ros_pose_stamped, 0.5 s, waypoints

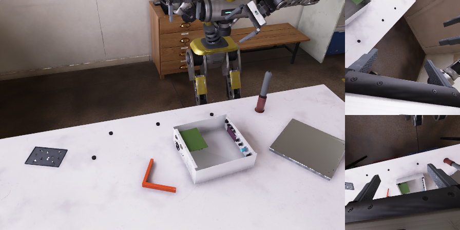R 327 -329 1205, 0 0 -100, 0 100 0, 110. L 413 -123 1164, -15 -79 -60, -74 -32 60, 110. Base. Camera 1519 -705 1710, -73 20 -65, 26 97 0
right_pose: {position: {x: 0.3270, y: -0.3294, z: 1.2045}, orientation: {x: 0.001, y: -1.000, z: -0.002, w: 0.002}}
right_gripper: {position: 0.1100}
left_pose: {position: {x: 0.4125, y: -0.1233, z: 1.1643}, orientation: {x: 0.803, y: -0.395, z: 0.119, w: 0.431}}
left_gripper: {position: 0.1100}
base: {forward: 0.0000, left: 0.0000, turn_left: 0.000}

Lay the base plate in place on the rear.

right_pose: {position: {x: 0.3270, y: -0.3296, z: 1.2045}, orientation: {x: 0.001, y: -1.000, z: -0.002, w: 0.002}}
left_pose: {position: {x: 0.4538, y: -0.0270, z: 1.0726}, orientation: {x: 0.827, y: -0.532, z: 0.065, w: 0.169}}
